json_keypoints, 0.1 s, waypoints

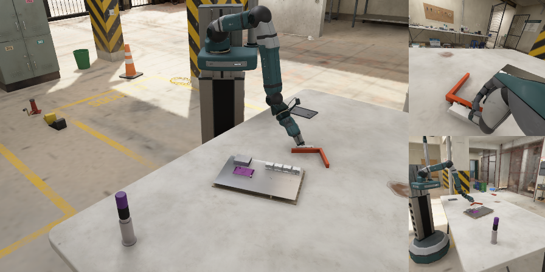R 501 413 38, -5 51 -86, 100 9 0, 0, tips 18 38 106, 19 51 108, 7 44 68. Base. Camera 1868 199 815, -87 -14 -48, -14 99 -4
{"arm": {"points": [507.5, 351.3, 141.1, 491.4, 411.8, 38.3, 511.3, 413.7, 38.2], "thumb": [18.1, 38.2, 105.8], "index": [19.2, 51.0, 107.6], "middle": [6.7, 43.9, 68.3]}, "base": [0.0, 0.0, 0.000]}

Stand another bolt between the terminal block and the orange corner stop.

{"arm": {"points": [509.3, 350.6, 131.5, 492.8, 411.2, 28.7, 512.7, 413.2, 28.7], "thumb": [17.7, 40.2, 104.9], "index": [19.0, 49.1, 106.2], "middle": [6.6, 43.8, 68.8]}}
